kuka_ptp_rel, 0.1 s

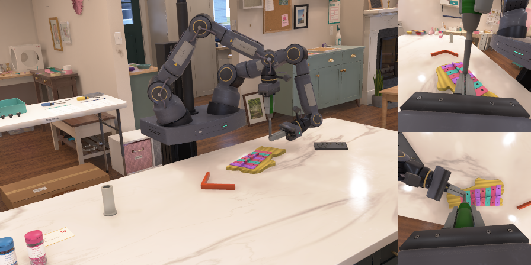R joints -54 53 -11 80 -6 62 28, 401 143 983, 0 -1 -100, 35 -94 0, 29. L joints 25 63 -6 90 44 81 21, 404 151 852, -20 -96 -21, -98 20 0, 1. Torso joints 539. Base. Camera 1759 -1112 1434, -80 52 -28, 56 83 -7

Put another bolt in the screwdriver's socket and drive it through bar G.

R: GRIP(0.0)
L: PTP_REL {A1 -0.05, A2 0.04, A3 -0.04, A4 -0.11, A5 -0.04, A6 -0.04, A7 0.11}
L: GRIP(15.4)
